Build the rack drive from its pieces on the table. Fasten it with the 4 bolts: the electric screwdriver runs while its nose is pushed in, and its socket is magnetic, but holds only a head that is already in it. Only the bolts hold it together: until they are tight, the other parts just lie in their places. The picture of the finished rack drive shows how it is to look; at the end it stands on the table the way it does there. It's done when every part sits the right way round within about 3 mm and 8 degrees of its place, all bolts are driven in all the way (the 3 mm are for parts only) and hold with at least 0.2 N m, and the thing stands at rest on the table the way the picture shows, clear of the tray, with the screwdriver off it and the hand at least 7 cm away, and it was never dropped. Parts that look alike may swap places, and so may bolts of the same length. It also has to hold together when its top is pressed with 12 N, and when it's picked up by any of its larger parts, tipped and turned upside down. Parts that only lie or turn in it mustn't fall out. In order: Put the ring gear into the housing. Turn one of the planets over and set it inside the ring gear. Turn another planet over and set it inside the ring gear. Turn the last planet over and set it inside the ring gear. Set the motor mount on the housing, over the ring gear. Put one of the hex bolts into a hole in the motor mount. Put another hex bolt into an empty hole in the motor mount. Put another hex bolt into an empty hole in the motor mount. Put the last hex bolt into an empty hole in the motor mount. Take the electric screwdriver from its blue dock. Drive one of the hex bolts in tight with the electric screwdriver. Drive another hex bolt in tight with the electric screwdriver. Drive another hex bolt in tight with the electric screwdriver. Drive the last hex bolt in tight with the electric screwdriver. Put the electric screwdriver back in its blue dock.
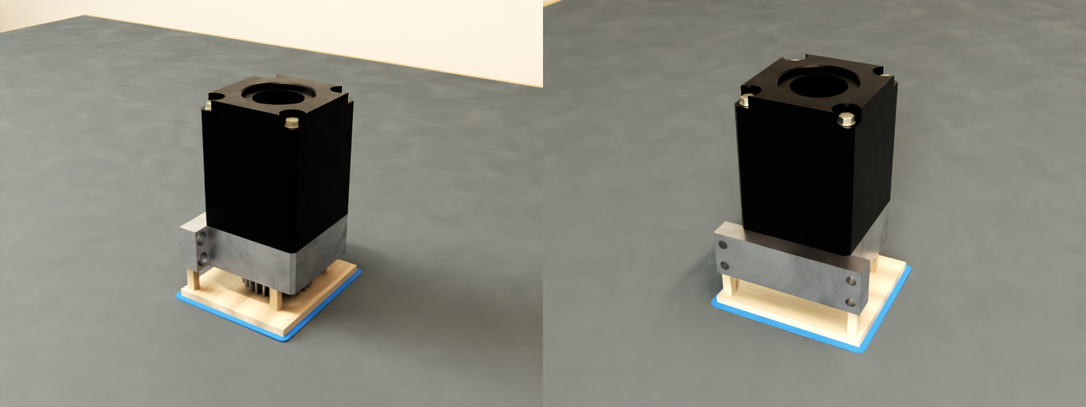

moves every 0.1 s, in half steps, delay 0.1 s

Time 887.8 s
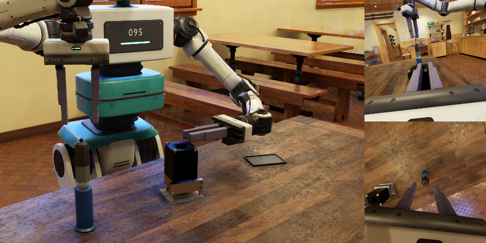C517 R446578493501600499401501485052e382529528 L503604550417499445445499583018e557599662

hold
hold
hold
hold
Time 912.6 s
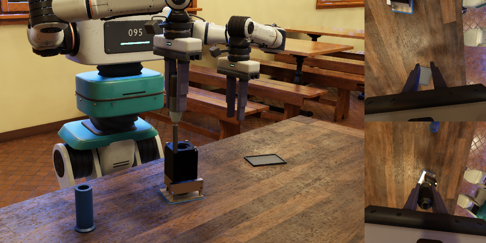C517 R497580531500600499437501578030e422522531 L542602591500600500437500578030e577550654

hold
hold
hold
hold
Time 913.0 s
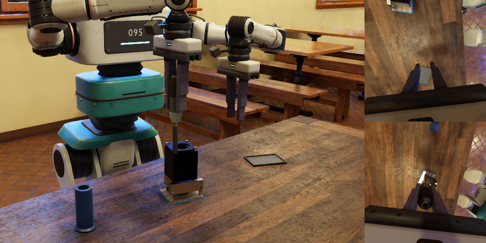C517 R497580531500600499437501578030e422522531 L542602591500600500437500578030e577550654

hold
hold
R500510500
hold
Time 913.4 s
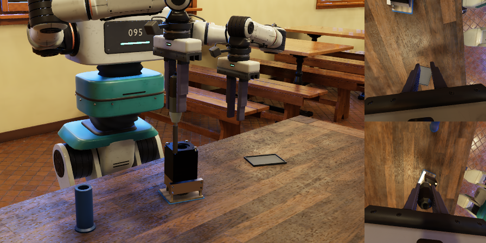C517 R497580531500600499437501577030e423522531 L542602591500600500437500578030e577550654

hold
hold
hold
hold
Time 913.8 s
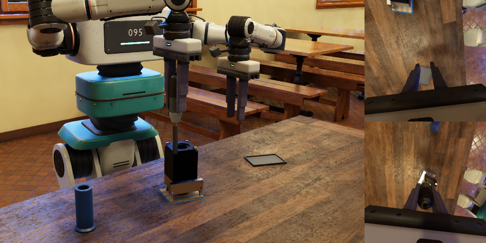C517 R497580531500600499437501578030e422522531 L542602591500600500437500578030e577550654

R502508501
R502498501
R500486503
R503476510
R507466520
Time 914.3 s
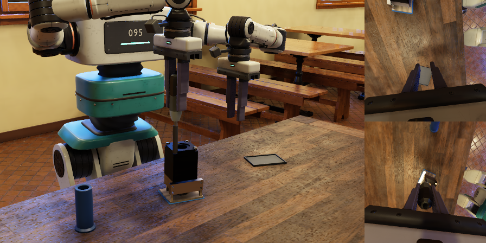C517 R497578531500600499437501578030e423521531 L542602591500600500437500578030e577550654

R514474541
R521490551
R524498558
R522498557
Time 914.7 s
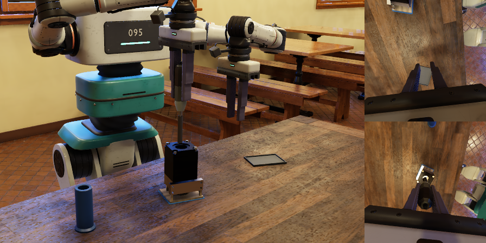C517 R501575542500600499437501578030e428519534 L542602591500600500437500578030e577550654

R519502547
R514506535
R508508519
R502508507
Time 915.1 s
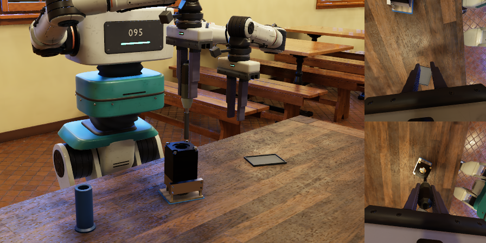C517 R504576550500600499437501578030e432519536 L542602591500600500437500578030e577550654

R500508500
R498506499
hold
R500506500
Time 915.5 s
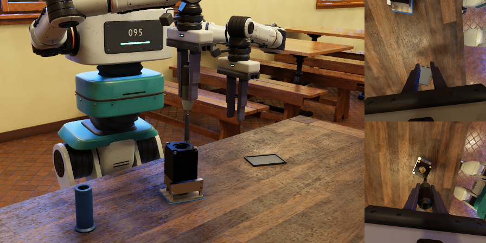C517 R504577550500600499437501578030e431519536 L542602591500600500437500578030e577550654

hold
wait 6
R500504497
R500502497
hold
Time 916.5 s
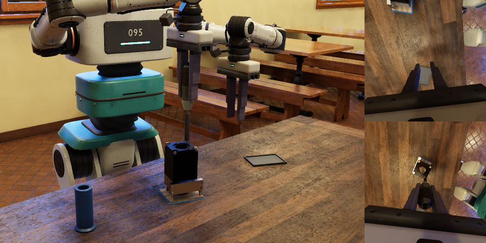C517 R504577550500600500437501578030e431519535 L542602591500600500437500578030e577550654

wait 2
R500504497
R500506497
R498508499
R500510500
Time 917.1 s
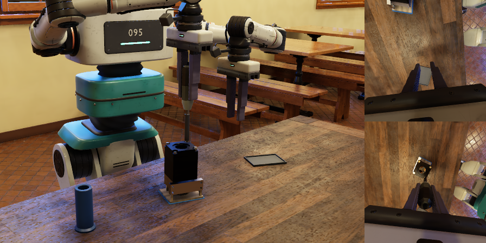C517 R504577549500600500437501578030e431519535 L542602591500600500437500578030e577550654

R500512500
R500514500
R498516499
R500512500
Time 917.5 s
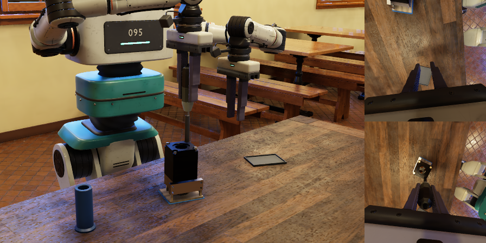C517 R504578549500600499437501578030e431520535 L542602591500600500437500578030e577550654

hold
hold
hold
hold
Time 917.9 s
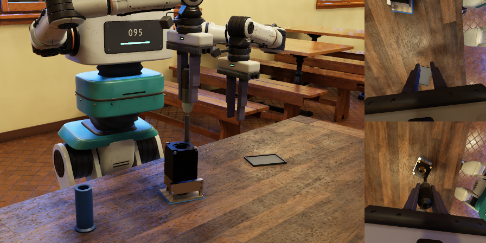C517 R504578549500600499437501578030e431520535 L542602591500600500437500578030e577550654

R500510500
hold
hold
R500510500
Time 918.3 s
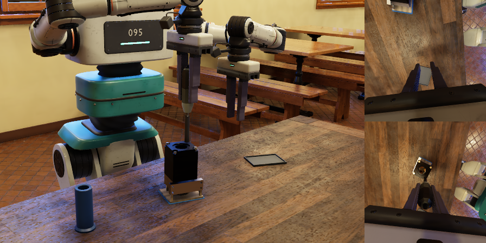C517 R504579549500600499437501578030e431520535 L542602591500600500437500578030e577550654

hold
hold
hold
R499510502
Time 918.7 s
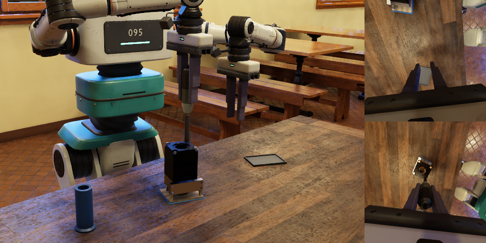C517 R504579549500600499437501578030e431520535 L542602591500600500437500578030e577550654

hold
R500510500
R500510500
hold
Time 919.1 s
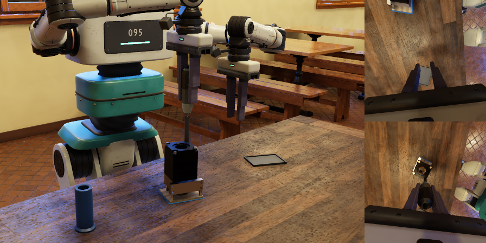C517 R504579549500600499437501578030e431520535 L542602591500600500437500578030e577550654

hold
R500510500
hold
hold
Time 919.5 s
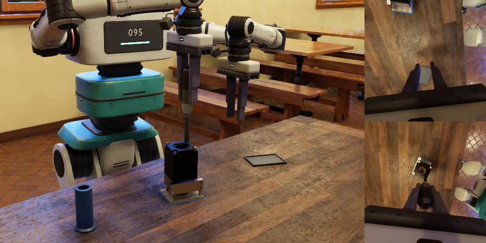C517 R504579549500600499437501578030e431520535 L541602591500600500437500578030e577550654

R500510500
hold
R500510500
hold
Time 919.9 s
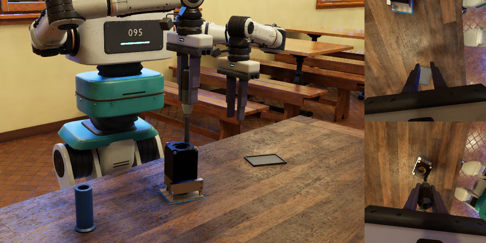C517 R504579549500600499437501578030e431520535 L542602591500600500437500578030e577550654

R500510500
hold
R500510500
hold
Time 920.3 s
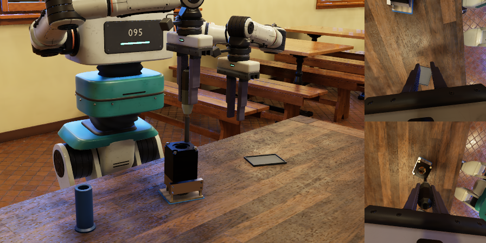C517 R504580549500600499437501578030e431520535 L541602591500600500437500578030e577550654

R500510500
hold
R500510500
hold
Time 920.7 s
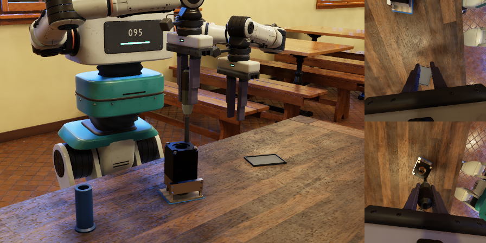C517 R504580549500600499437501578030e431521535 L542602591500600500437500578030e577550654

R500510500
R500512500
hold
hold
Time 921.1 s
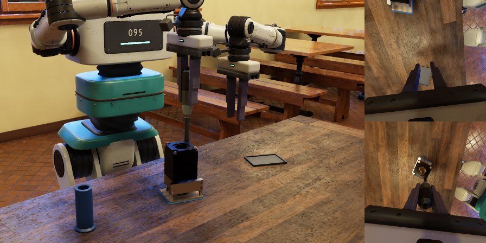C517 R504580549500600499437501578030e431521535 L541602591500600500437500578030e577550654

hold
hold
hold
hold
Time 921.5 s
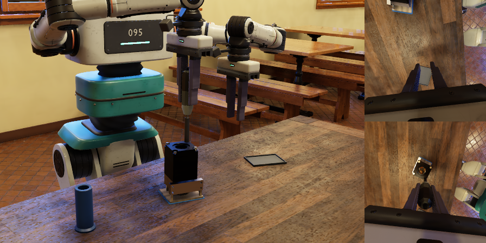C517 R504580549500600499437501577030e431521535 L541602591500600500437500578030e577550654

hold
hold
hold
hold
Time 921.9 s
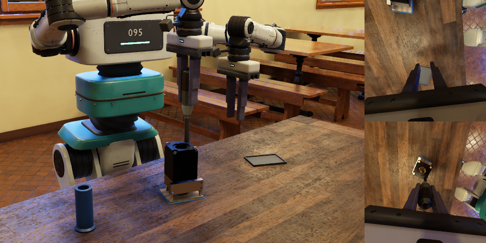C517 R504580549500600499437501578030e431521535 L542602591500600500437500578030e577550654

hold
R500506500
R500496500e498490503
R501484498
R504476491
R508466479
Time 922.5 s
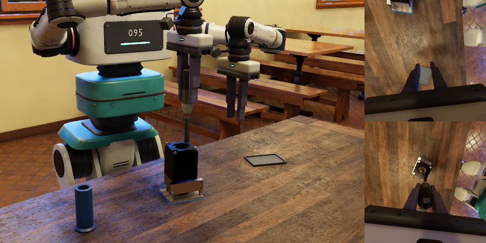C517 R504578549500600500437500578030e432519536 L542602591500600500437500578030e577550654

R514476461
R520492450
R522502451
R519506462
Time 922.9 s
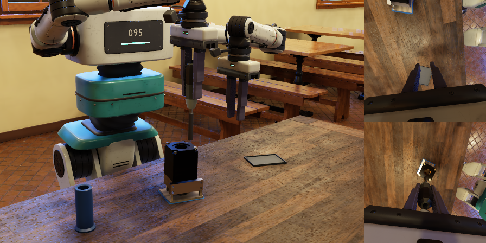C517 R508575540500600500437500578030e435519537 L542602591500600500437500578030e577550654

R508508479
R502510494
R500508500
R500504500
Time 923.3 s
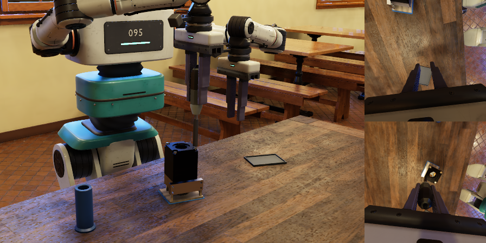C517 R510577536500600499437501578030e435520537 L542602591500600500437500578030e577550654

R500504500
R500506500
hold
hold
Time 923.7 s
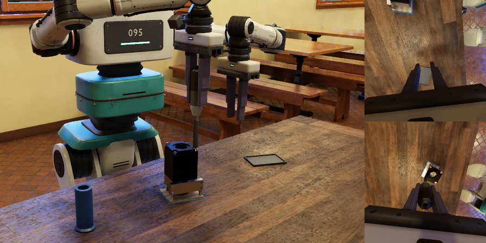C517 R510577536500600499437501578030e435521537 L542602591500600500437500578030e577550654

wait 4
R500506500
R500510500
R500514500
R500514500
R500514500
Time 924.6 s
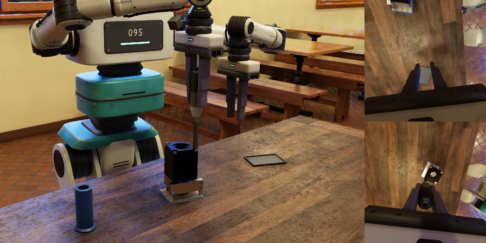C517 R510578536500600499437501578030e435521537 L542602591500600500437500578030e577550654

hold
R500510500
R500510500
hold
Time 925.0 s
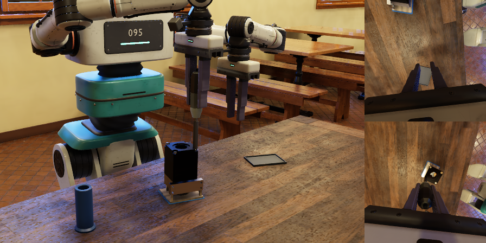C517 R510578536500600499437501578030e435521537 L542602591500600500437500578030e577550654

R500510500
hold
R500510500
hold
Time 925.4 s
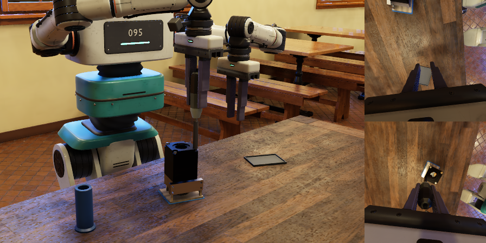C517 R510579537500600499437501578030e435521537 L542602591500600500437500578030e577550654

R500512500
hold
hold
hold
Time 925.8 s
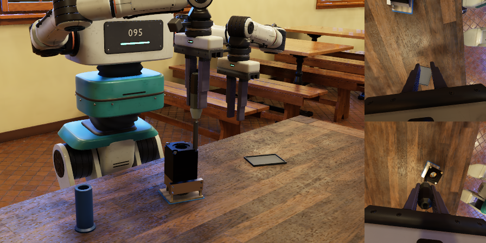C517 R510579537500600499437501578030e435521537 L542602591500600500437500578030e577550654

hold
hold
hold
R500510500
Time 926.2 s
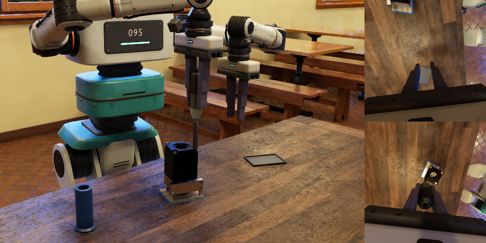C517 R510579537500600499437501578030e435521537 L542602591500600500437500578030e577550654

R500512500
hold
hold
hold
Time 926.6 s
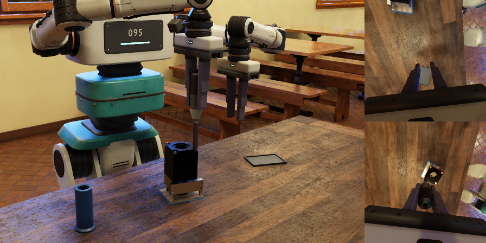C517 R510579537500600499437501578030e435522537 L542602591500600500437500578030e577550654

hold
hold
R500512500
hold
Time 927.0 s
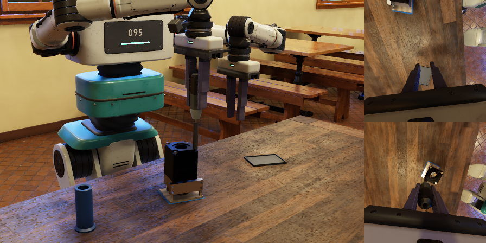C517 R510579537500600499437501578030e435522536 L542602591500600500437500578030e577550654

hold
hold
hold
hold
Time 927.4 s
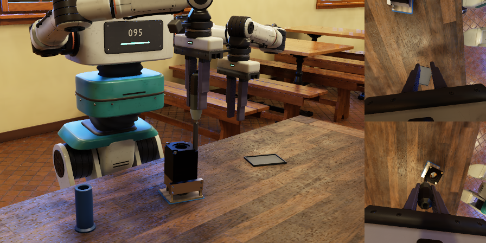C517 R510579537500600499437501578030e435522536 L542602591500600500437500578030e577550654

R500512500
hold
hold
hold
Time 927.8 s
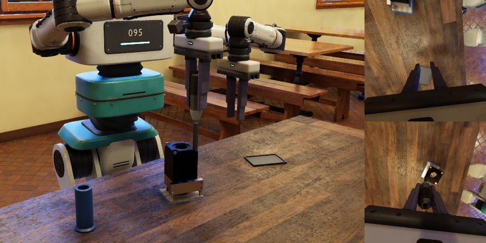C517 R510580537500600499437501578030e435522536 L542602591500600500437500578030e577550654

R500512500
hold
hold
R500512500
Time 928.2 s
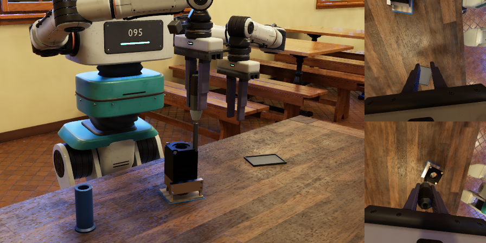C517 R510580537500600499437501578030e435522536 L542602591500600500437500578030e577550654

hold
hold
hold
hold
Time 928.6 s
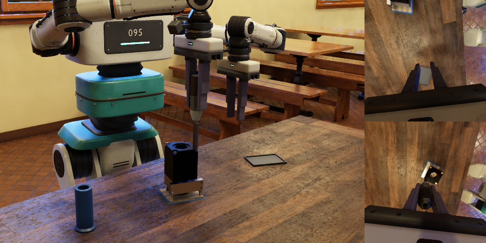C517 R510580537500600499437501578030e435522536 L542602591500600500437500578030e577550654

hold
hold
hold
hold
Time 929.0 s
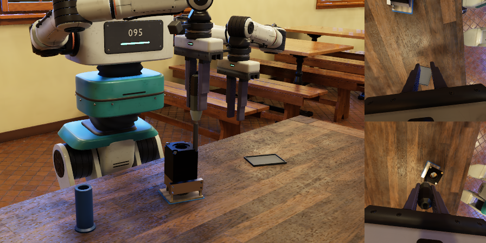C517 R510580537500600499437501578030e435522536 L542602591500600500437500578030e577550654

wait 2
R500504500
R500490500
R494480501
R486472505
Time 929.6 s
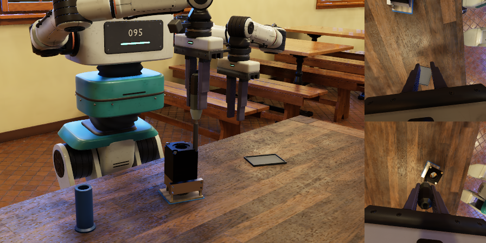C517 R510579537500600499437501578030e435521536 L542602591500600500437500578030e577550654

R470468513
R454484518
R446496522
R442498524
